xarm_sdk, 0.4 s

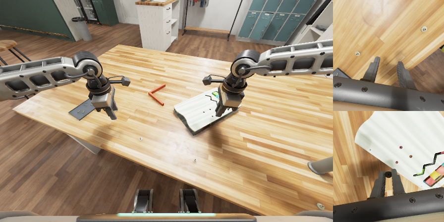R 421 -219 103, 1 0 -100, 98 -18 0, 16. L 420 220 100, 0 1 -100, -99 -17 0, 40. Base. Head 0 50. Camera 117 0 470, 64 0 -77, 0 -100 0
right.set_servo_cartesian([421.2, -218.8, 102.7, 179.7, -0.1, 79.8])
right.set_gripper_position(122)
left.set_servo_cartesian([420.0, 220.4, 100.0, -179.9, 0.3, -80.1])
left.set_gripper_position(307)
base.move(0.0, 0.0, 0.0)
head.move(0.0, 50.0)

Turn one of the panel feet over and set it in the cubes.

right.set_servo_cartesian([425.4, -216.6, 101.5, 179.7, -0.2, 79.7])
right.set_gripper_position(0)
left.set_servo_cartesian([417.0, 216.8, 100.1, -180.0, 0.3, -80.2])
head.move(0.1, 49.9)
